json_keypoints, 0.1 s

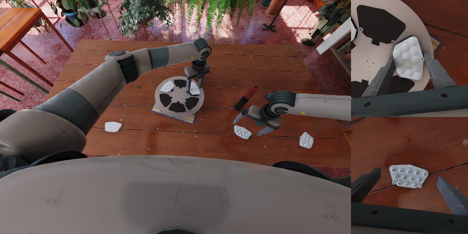R 385 -387 52, 0 0 -100, -45 -89 0, 128. L 625 -90 84, 1 0 -100, 42 -91 1, 65. Base. Camera 117 0 710, 43 2 -90, 5 -100 0
{"right": {"points": [385.1, -387.1, 171.6, 418.3, -321.0, 51.6, 351.5, -453.1, 51.7]}, "left": {"points": [624.7, -89.2, 203.5, 643.1, -128.5, 83.7, 607.5, -50.8, 83.3]}, "base": [0.0, 0.0, 0.000]}

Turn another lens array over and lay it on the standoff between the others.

{"right": {"points": [388.1, -387.8, 150.5, 421.2, -321.8, 30.5, 354.4, -453.8, 30.6]}, "left": {"points": [626.0, -89.4, 197.4, 641.1, -123.0, 77.1, 609.6, -54.4, 77.6]}}
